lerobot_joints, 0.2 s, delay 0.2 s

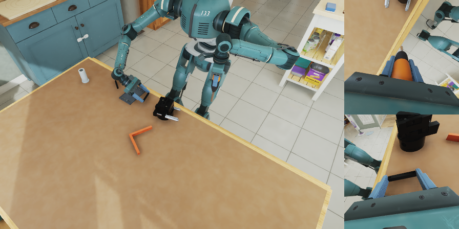R joints 51 36 -74 66 -57 67 -98, 464 -103 32, -22 79 -57, 96 27 1, 74. L joints 88 71 -71 125 -80 104 -15, 351 290 292, 0 0 -100, -94 -34 0, 35. Torso joints 405. Base. Camera 1122 616 1019, -50 -39 -77, -61 79 0
{"right_j1.pos": 51.2, "right_j2.pos": 35.9, "right_j3.pos": -74.2, "right_j4.pos": 66.4, "right_j5.pos": -56.5, "right_j6.pos": 66.7, "right_j7.pos": -98.4, "right_grip.pos": 67, "left_j1.pos": 87.7, "left_j2.pos": 71.1, "left_j3.pos": -70.7, "left_j4.pos": 125.0, "left_j5.pos": -80.4, "left_j6.pos": 104.3, "left_j7.pos": -15.1, "left_grip.pos": 32, "t1.pos": 405.1, "forward.pos": 0.0, "left.pos": 0.0, "turn_left.pos": 0.0}

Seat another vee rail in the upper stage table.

{"right_j1.pos": 50.2, "right_j2.pos": 34.7, "right_j3.pos": -74.2, "right_j4.pos": 64.0, "right_j5.pos": -56.5, "right_j6.pos": 66.7, "right_j7.pos": -100.4, "right_grip.pos": 58, "left_j1.pos": 87.9, "left_j2.pos": 71.1, "left_j3.pos": -70.6, "left_j4.pos": 125.0, "left_j5.pos": -80.3, "left_j6.pos": 104.4, "left_j7.pos": -15.0, "left_grip.pos": 23, "t1.pos": 405.2, "forward.pos": 0.0, "left.pos": -0.1, "turn_left.pos": 0.0}
